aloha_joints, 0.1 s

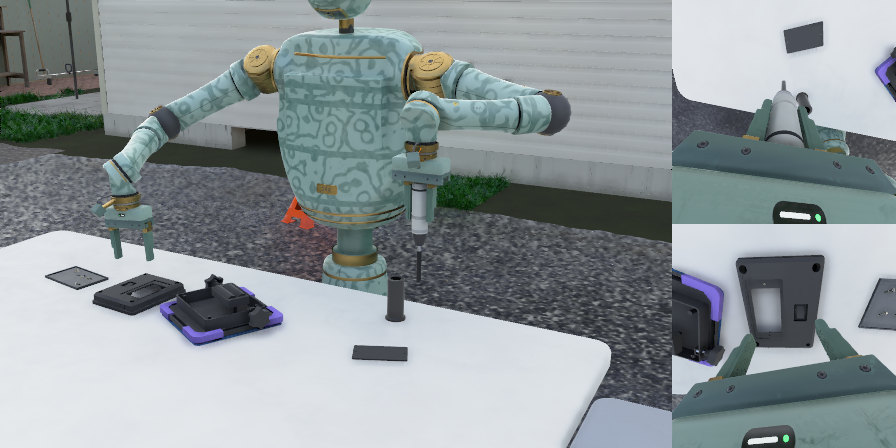R joints 46 54 -58 85 96 -93 46, 457 -369 112, 0 7 -100, 12 -99 -7, 84. L joints 58 76 -57 127 120 -114 86, 349 342 285, 0 0 -100, 0 -100 0, 34. Torso joints 407. Base. Camera 1796 974 742, -83 -48 -29, -50 87 -1
[1.006, 1.321, -0.987, 2.214, 2.088, -1.996, 1.502, 0.31, 0.802, 0.942, -1.006, 1.481, 1.670, -1.618, 0.797, 0.76, 0.407, 0.000, 0.000, 0.000]

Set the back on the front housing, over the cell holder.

[1.008, 1.321, -0.986, 2.215, 2.092, -1.999, 1.505, 0.00, 0.769, 0.936, -0.991, 1.382, 1.647, -1.539, 0.862, 0.76, 0.407, 0.000, 0.000, 0.000]
